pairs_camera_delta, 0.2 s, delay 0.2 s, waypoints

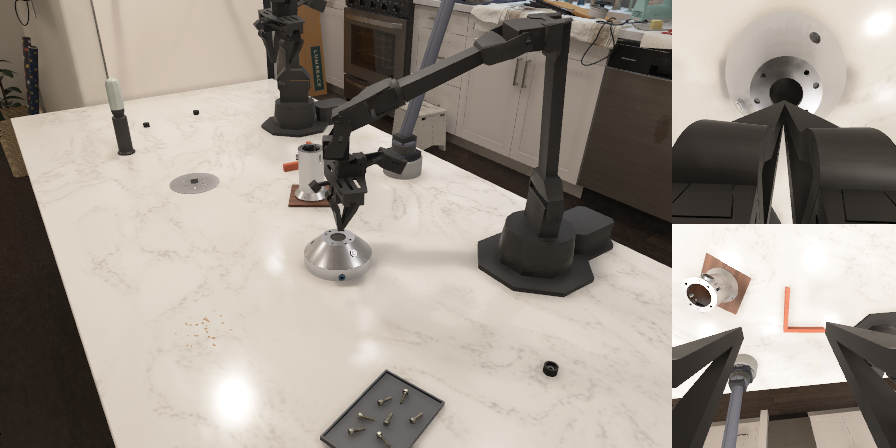R -126 -376 1216, -1 83 56, -54 -48 69, 66. L 12 2 975, 0 87 49, -24 -48 84, 0. Camera 565, 0 -87 -49

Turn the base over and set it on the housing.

L: position x=-7 y=+6 z=+3 rotation rx=-0.4 ry=-1.1 rz=+1.7
